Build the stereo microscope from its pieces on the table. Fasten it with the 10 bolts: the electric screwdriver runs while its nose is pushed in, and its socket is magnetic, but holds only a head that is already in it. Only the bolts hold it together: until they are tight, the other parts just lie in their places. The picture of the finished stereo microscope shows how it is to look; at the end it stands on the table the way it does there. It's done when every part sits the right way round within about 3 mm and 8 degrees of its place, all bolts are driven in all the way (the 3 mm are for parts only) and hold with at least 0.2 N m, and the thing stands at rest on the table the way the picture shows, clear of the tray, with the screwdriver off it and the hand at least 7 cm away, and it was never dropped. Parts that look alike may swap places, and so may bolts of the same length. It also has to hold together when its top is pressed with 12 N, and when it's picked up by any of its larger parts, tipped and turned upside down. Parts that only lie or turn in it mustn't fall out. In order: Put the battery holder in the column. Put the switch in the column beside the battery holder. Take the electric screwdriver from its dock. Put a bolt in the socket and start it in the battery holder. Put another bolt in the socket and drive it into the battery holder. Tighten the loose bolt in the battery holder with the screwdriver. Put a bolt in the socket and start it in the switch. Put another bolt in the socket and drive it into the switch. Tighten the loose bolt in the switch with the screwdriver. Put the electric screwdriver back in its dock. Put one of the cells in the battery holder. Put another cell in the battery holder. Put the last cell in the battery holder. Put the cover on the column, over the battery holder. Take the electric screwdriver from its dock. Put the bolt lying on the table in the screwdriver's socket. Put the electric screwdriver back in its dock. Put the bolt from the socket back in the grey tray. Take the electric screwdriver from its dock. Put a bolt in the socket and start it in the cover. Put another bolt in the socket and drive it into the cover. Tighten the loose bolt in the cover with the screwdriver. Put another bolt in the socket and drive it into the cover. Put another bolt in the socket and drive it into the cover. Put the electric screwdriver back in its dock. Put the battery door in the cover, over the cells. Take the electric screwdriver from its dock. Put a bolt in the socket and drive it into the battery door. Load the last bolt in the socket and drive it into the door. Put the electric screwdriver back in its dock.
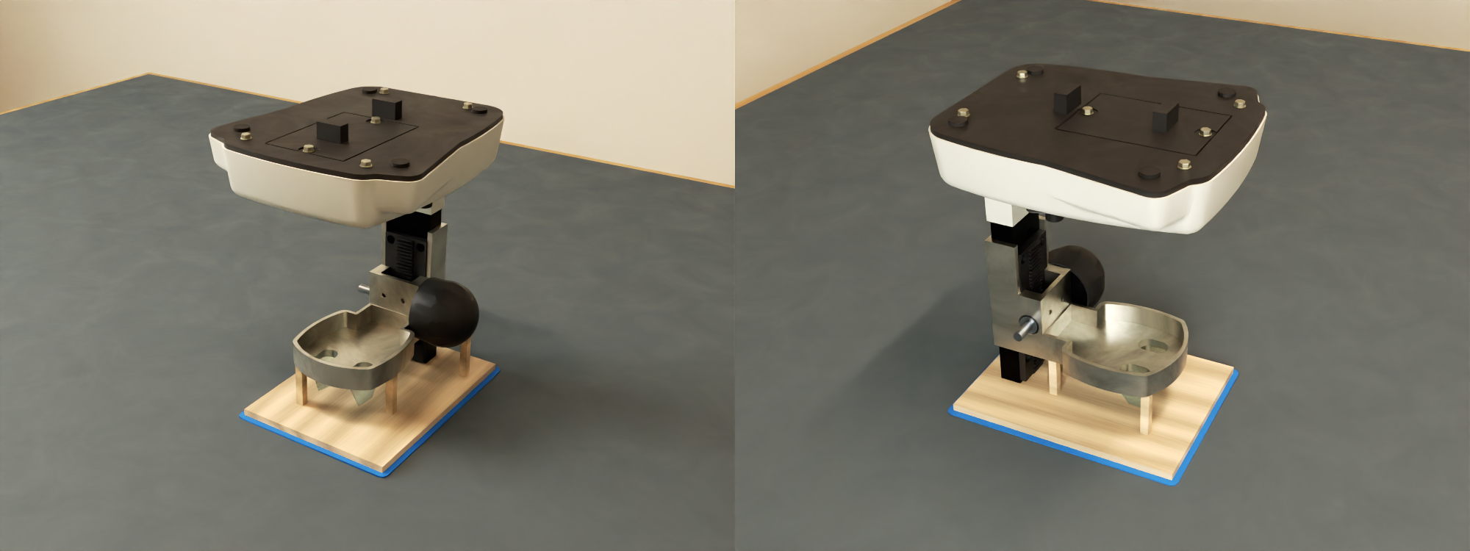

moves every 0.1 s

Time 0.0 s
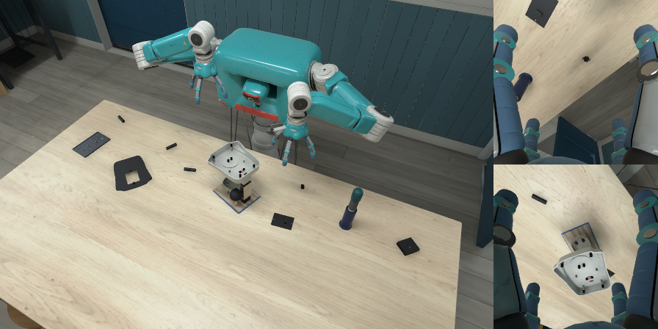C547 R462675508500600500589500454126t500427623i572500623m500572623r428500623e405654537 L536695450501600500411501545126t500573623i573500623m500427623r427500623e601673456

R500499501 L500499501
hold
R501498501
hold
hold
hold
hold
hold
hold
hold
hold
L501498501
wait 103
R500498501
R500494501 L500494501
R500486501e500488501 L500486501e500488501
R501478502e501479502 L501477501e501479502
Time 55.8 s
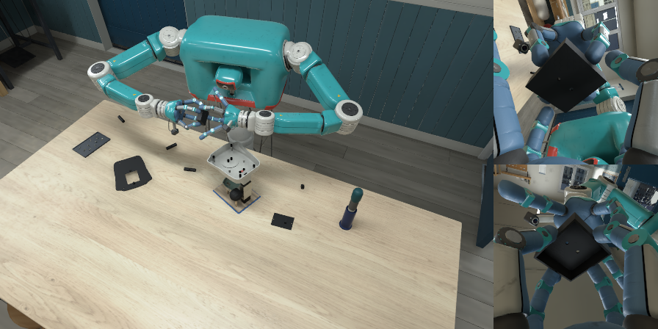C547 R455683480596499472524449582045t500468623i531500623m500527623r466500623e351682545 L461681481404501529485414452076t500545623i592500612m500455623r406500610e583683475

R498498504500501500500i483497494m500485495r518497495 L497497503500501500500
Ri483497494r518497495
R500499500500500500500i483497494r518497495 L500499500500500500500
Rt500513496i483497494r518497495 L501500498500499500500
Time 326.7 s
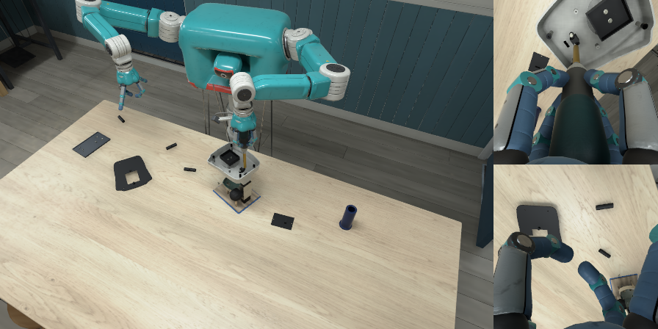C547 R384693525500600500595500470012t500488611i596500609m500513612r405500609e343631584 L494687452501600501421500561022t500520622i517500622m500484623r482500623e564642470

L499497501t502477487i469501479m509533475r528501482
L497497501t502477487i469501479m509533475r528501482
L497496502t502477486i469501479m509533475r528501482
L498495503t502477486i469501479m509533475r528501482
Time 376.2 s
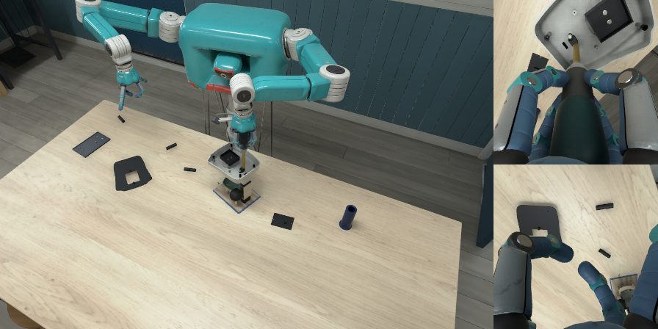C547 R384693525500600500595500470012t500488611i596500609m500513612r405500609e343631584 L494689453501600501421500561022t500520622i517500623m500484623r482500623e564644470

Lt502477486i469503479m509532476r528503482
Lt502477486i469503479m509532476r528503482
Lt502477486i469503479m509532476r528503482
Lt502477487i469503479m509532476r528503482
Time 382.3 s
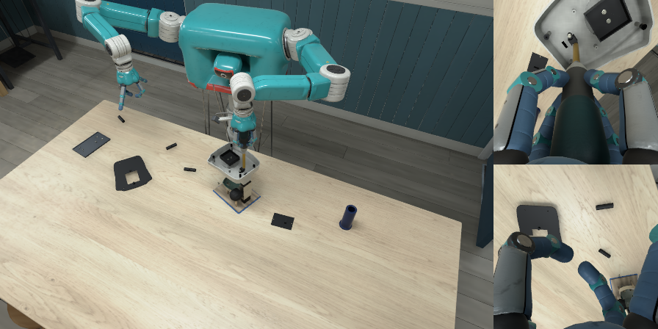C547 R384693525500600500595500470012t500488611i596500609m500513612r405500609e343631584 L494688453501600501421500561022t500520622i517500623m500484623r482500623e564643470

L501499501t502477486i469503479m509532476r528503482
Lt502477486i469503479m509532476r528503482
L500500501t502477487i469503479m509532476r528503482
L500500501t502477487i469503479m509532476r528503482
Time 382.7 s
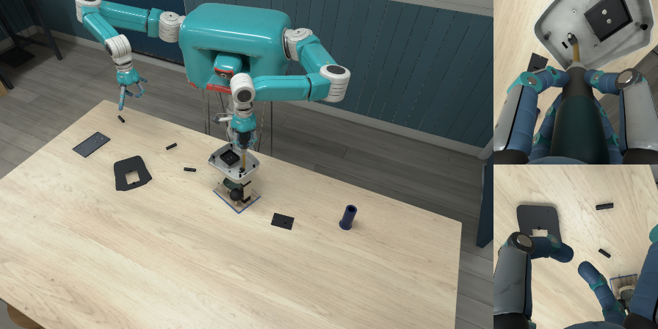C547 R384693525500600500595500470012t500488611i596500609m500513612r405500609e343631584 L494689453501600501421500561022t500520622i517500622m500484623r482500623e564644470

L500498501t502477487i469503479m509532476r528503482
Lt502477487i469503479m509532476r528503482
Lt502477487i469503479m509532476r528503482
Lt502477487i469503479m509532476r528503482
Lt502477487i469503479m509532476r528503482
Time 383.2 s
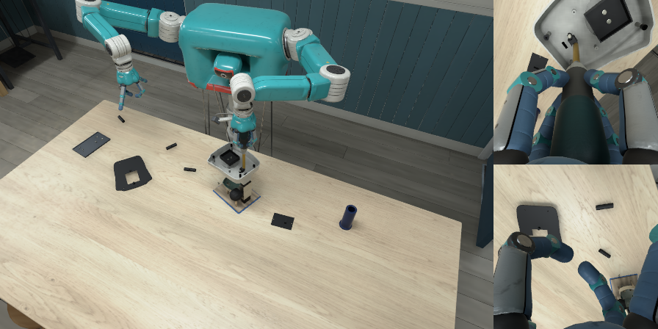C547 R384693525500600500595500470012t500488611i596500609m500513612r405500609e343631584 L494689453501600501421500561022t500520622i517500622m500484623r482500623e564644470

Lt502477487i469503479m509532476r528503482
Lt502477487i469503479m509532476r528503482
Lt502477487i469503479m509532476r528503482
Lt502477487i469503479m509532476r528503482
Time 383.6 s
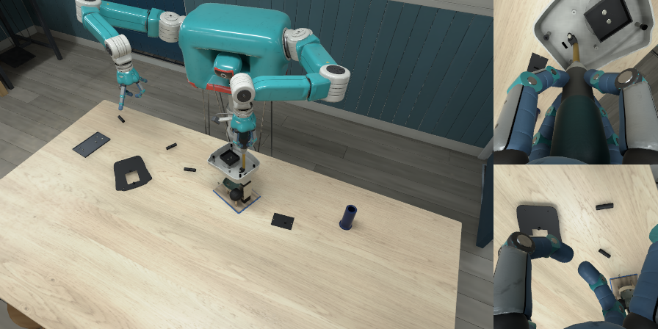C547 R384693525500600500595500470012t500488611i596500609m500513612r405500609e343631584 L494689453501600501421500561022t500520622i517500622m500484623r482500623e564644470

Lt502477487i469503479m509532476r528503482
L500497500t502477487i469503479m509532476r528503482
L500496500t502477487i469503479m509532476r528503482
L501496501t502477486i469503479m509532476r528503482
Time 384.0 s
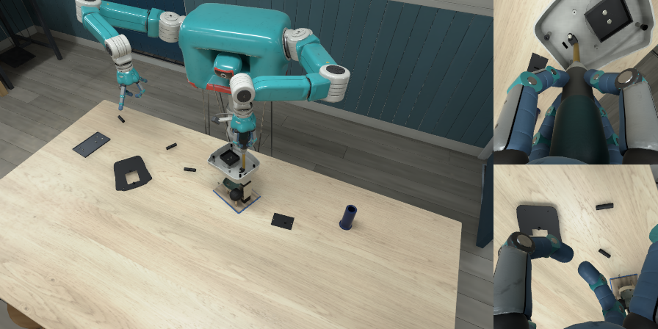C547 R384693525500600500595500470012t500488611i596500609m500513612r405500609e343631584 L494689453501600501421500561022t500520622i517500623m500484623r482500623e564644470

Lt502477486i469503479m509532476r528503482
Lt502477486i469503479m509532476r528503482
Lt502477487i469503479m509532476r528503482
Lt502477487i469503479m509532476r528503482
Lt502477487i469503479m509532476r528503482
Lt502477486i469503479m509532476r528503482
L500498501t502477486i469503479m509532476r528503482
L500499500t502477487i469503479m508532476r528503482
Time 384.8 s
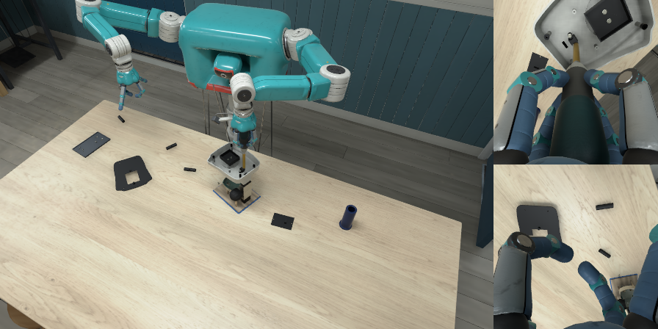C547 R384693525500600500595500470012t500488611i596500609m500513612r405500609e343631584 L494688453501600501421500561022t500520622i517500623m500484623r482500623e564644470

L500500501t502477487i469503479m508532476r528503482
L501500501t502477487i469503479m508532476r528503482
L500498501t502477487i469503479m508532476r528503482
Lt502477487i469503479m508532476r528503482
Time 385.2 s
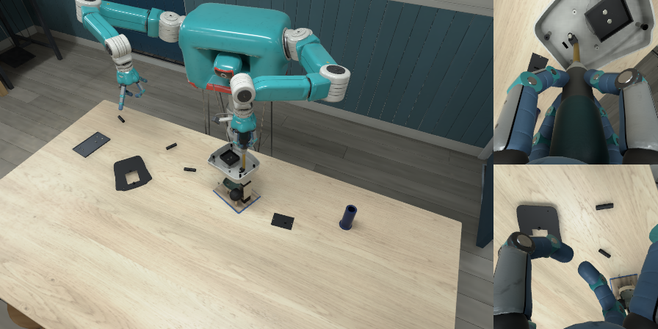C547 R384693526500600500595500470012t500488611i596500609m500513612r405500609e343631584 L494689453501600501421500561022t500520622i517500622m500484623r482500623e564644470

Lt502477487i469503479m508532476r528503482
L501498501t502477487i469503479m508532476r528503482
Lt502477487i469503479m508532476r528503482
Lt502477487i469503479m508532476r528503482
Lt502477487i469503479m508532476r528503482
Lt502477487i469503479m508532476r528503482
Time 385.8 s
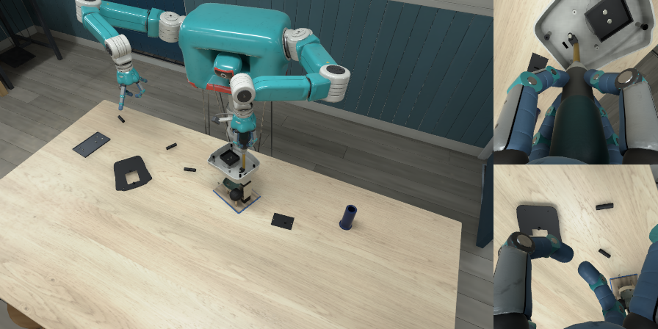C547 R384693525500600500595500470012t500488611i596500609m500513612r405500609e343631584 L494689453501600501421500561022t500520622i517500623m500484623r482500623e564644470

Lt502477487i469503479m508532476r528503482
L500497501t502477487i469503479m508532476r528503482
L500496501t502477487i469503479m508532476r528503482
Lt502477487i469503479m508532476r528503482
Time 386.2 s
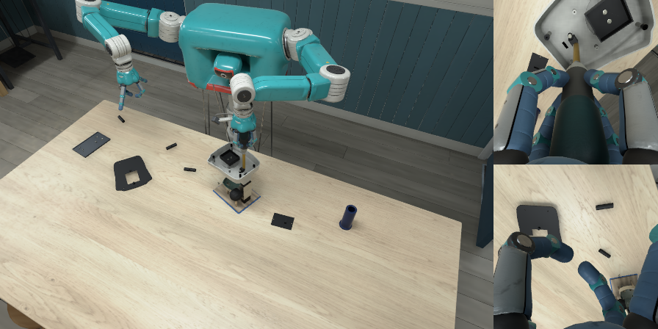C547 R384693525500600500595500470012t500488611i596500609m500513612r405500609e343631584 L494689453501600501421500561022t500520622i517500623m500484623r482500623e564644470

L500496501t502477487i469503479m508532476r528503482
L500496501t502477486i469503479m508532476r528503482
Lt502477486i469503479m508532476r528503482
Lt502477486i469503479m508532476r528503482
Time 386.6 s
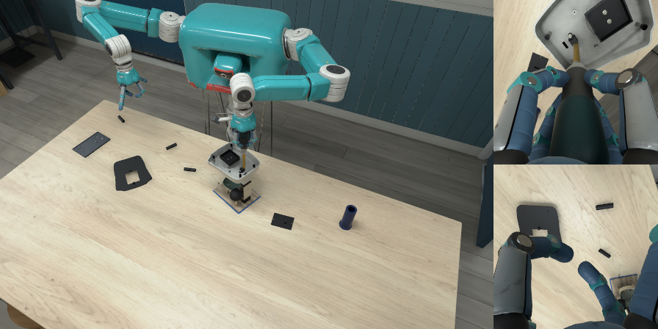C547 R384693525500600500595500470012t500488611i596500609m500513612r405500609e343631584 L494688453501600501421500561022t500520622i517500623m500484623r482500623e564643470

Lt502477487i469503479m508532476r528503482
Lt502477487i469503479m508532476r528503482
Lt502477487i469503479m508532476r528503482
L500498501t502477486i469503479m508532476r528503482
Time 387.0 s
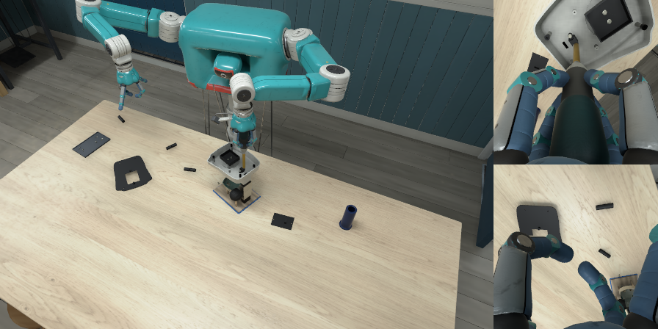C547 R384693525500600500595500470012t500488611i596500609m500513612r405500609e343631584 L494688453501600501421500561022t500520622i517500623m500484623r482500623e564643470

L500499501t502477486i469503479m508532476r528503482
L500500501t502477486i469503479m508532476r528503482
Lt502477487i469503479m508532476r528503482
Lt502477487i469503479m508532476r528503482
L501498501t502477487i469503479m508532476r528503482
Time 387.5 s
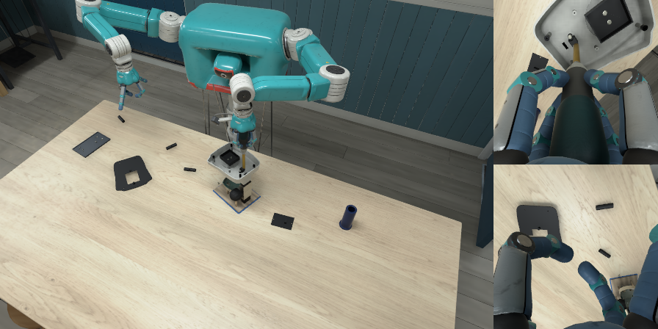C547 R384693525500600500595500470012t500488611i596500609m500513612r405500609e343631584 L494689453501600501421500561022t500520622i517500623m500484623r482500623e564644470

Lt502477487i469503479m508532476r528503482
Lt502477487i469503479m508532476r528503482
Lt502477487i469503479m508532476r528503482
Lt502477487i469503479m508532476r528503482
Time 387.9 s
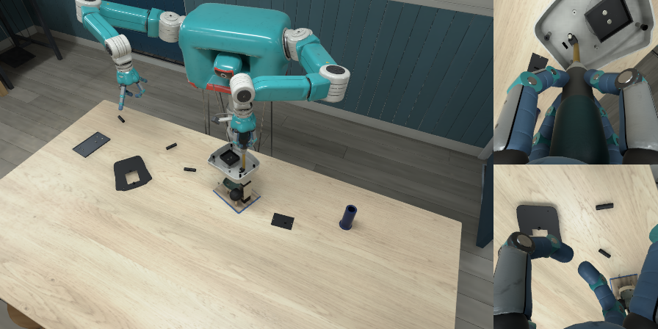C547 R384693525500600500595500470012t500488611i596500609m500513612r405500609e343631584 L494689453501600501421500561022t500520622i517500623m500484623r482500623e564644470

Lt502477487i469503479m508532476r528503482
Lt502477487i469503479m508532476r528503482
Lt502477487i469503479m508532476r528503482
L500497501t502477487i469503479m508532476r528503482
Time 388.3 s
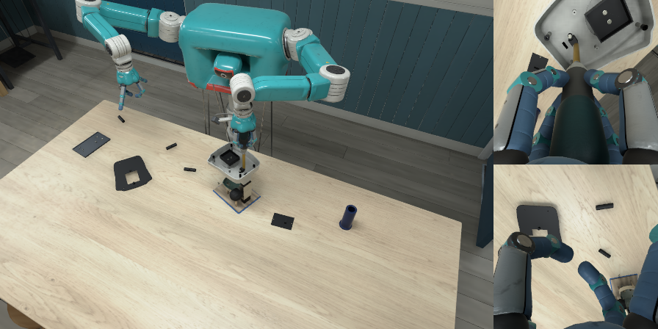C547 R384693525500600500595500470012t500488611i596500609m500513612r405500609e343631584 L494689453501600501421500561022t500520622i517500623m500484623r482500623e564644470

L500496501t502477487i469503479m508532476r528503482
Lt502477487i469503479m508532476r528503482
Lt502477486i469503479m508532476r528503482
L500496501t502477486i469503479m508532476r528503482
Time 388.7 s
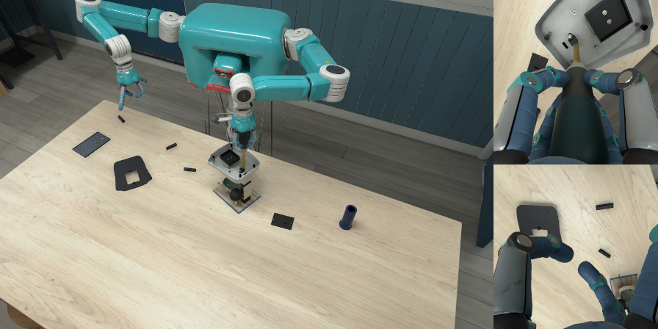C547 R384693525500600500595500470012t500488611i596500609m500513612r405500609e343631584 L494689453501600501421500561022t500520622i517500623m500484623r482500623e564644470

Lt502477486i469503479m508532476r528503482
Lt502477487i469503479m508532476r528503482
Lt502477487i469503479m508532476r528503482
Lt502477487i469503479m508532476r528503482
Lt502477486i469503479m508532476r528503482
Lt502477486i469503479m508532476r528503482
Lt502477486i469503479m508532476r528503482
Lt502477487i469503479m508532476r528503482
Lt502477487i469503479m508532476r528503482
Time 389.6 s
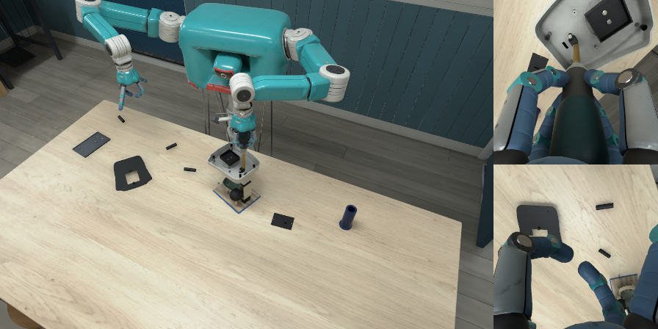C547 R384693525500600500595500470012t500488611i596500609m500513612r405500609e343631584 L494688453501600501421500561022t500520622i517500623m500484623r482500623e564643470

Lt502477487i469503479m508532476r528503482
L501497501t502477486i469503479m508532476r528503482
Lt502477486i469503479m508532476r528503482
Lt502477486i469503479m508532476r528503482
Lt502477487i469503479m508532476r528503482
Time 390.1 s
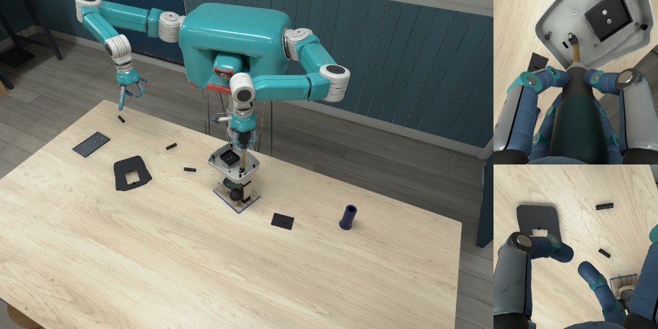C547 R384693525500600500595500470012t500488611i596500609m500513612r405500609e343631584 L494688453501600501421500561022t500520622i517500623m500484623r482500623e564643470

Lt502477487i469503479m508532476r528503482
Lt502477487i469503479m508532476r528503482
Lt502477486i469503479m508532476r528503482
Lt502477486i469503479m508532476r528503482
Lt502477486i469503479m508532476r528503482
Lt502477487i469503479m508532476r528503482
Lt502477487i469503479m508532476r528503482
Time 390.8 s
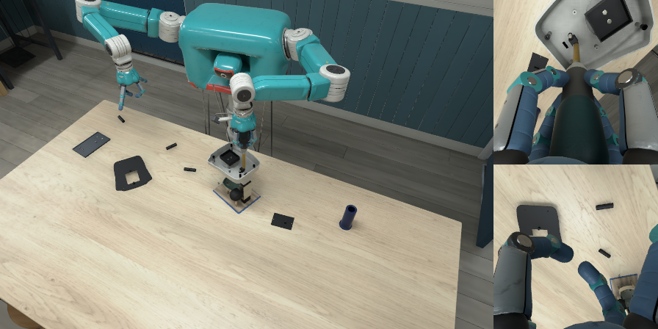C547 R384693525500600500595500470012t500488611i596500609m500513612r405500609e343631584 L494688453501600501421500561022t500520622i517500623m500484623r482500623e564643470

Lt502477487i469503479m508532476r528503482
Lt502477487i469503479m508532476r528503482
Lt502477486i469503479m508532476r528503482
Lt502477486i469503479m508532476r528503482
Lt502477487i469503479m508532476r528503482
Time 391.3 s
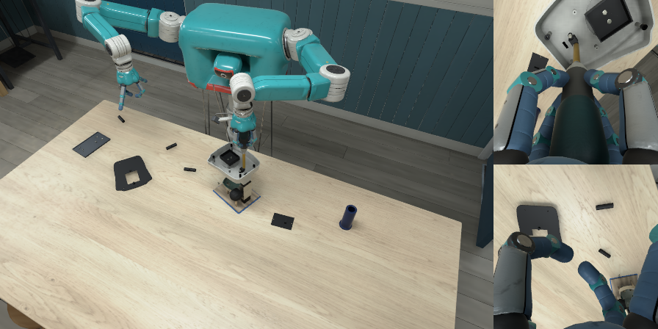C547 R384693525500600500595500470012t500488611i596500609m500513612r405500609e343631584 L494688453501600501421500561022t500520622i517500623m500484623r482500623e564643470

Lt502477487i469503479m508532476r528503482
Lt502477487i469503479m508532476r528503482
Lt502477486i469503479m508532476r528503482
Lt502477486i469503479m508532476r528503482
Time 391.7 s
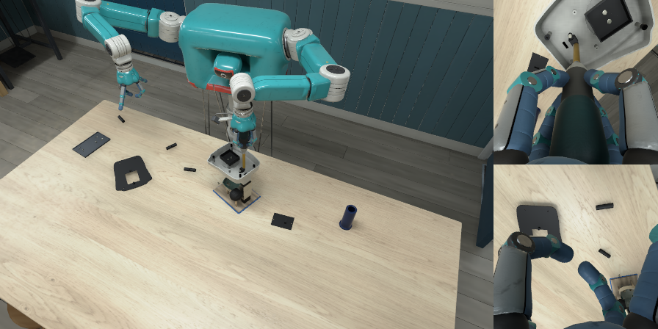C547 R384693525500600500595500470012t500488611i596500609m500513612r405500609e343631584 L494688453501600501421500561022t500520622i517500623m500484623r482500623e564643470

Lt502477487i469503479m508532476r528503482
Lt502477487i469503479m508532476r528503482
Lt502477487i469503479m508532476r528503482
Lt502477486i469503479m508532476r528503482
Lt502477486i469503479m508532476r528503482
Lt502477487i469503479m508532476r528503482
Lt502477487i469503479m508532476r528503482
Lt502477487i469503479m508532476r528503482
Lt502477486i469503479m508532476r528503482
Lt502477486i469503479m508532476r528503482
Lt502477487i469503479m508532476r528503482
Lt502477487i469503479m508532476r528503482
Lt502477487i469503479m508532476r528503482
Lt502477486i469503479m508532476r528503482
Lt502477486i469503479m508532476r528503482
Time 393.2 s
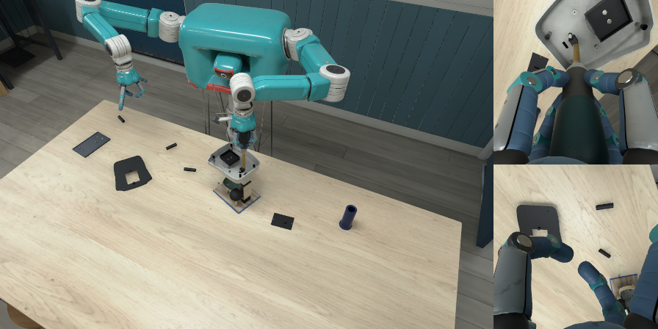C547 R384693525500600500595500470012t500488611i596500609m500513612r405500609e343631584 L494688453501600501421500561022t500520622i517500623m500484623r482500623e564643470

Lt502477487i469503479m508532476r528503482
Lt502477487i469503479m508532476r528503482
Lt502477487i469503479m508532476r528503482
Lt502477487i469503479m508532476r528503482
Lt502477486i469503479m508532476r528503482
Lt502477486i469503479m508532476r528503482
L500497501t502477487i469503479m508532476r528503482
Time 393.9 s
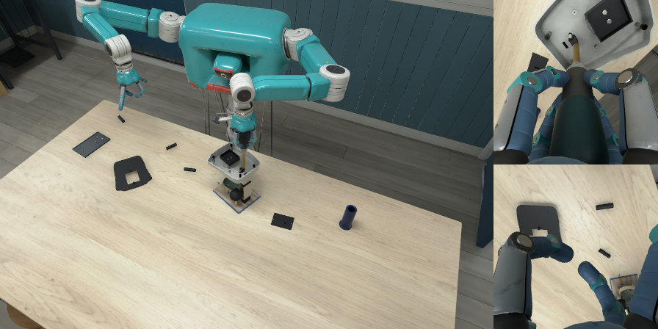C547 R384693525500600500595500470012t500488611i596500609m500513612r405500609e343631584 L494688453501600501421500561022t500520622i517500623m500484623r482500623e564643470

L499496502t502477487i469503479m508532476r528503482
L498495502t502477487i469503479m508532476r528503482
L499495501t502477486i469503479m508532476r528503482
L500494501t502477486i469503479m508532476r528503482
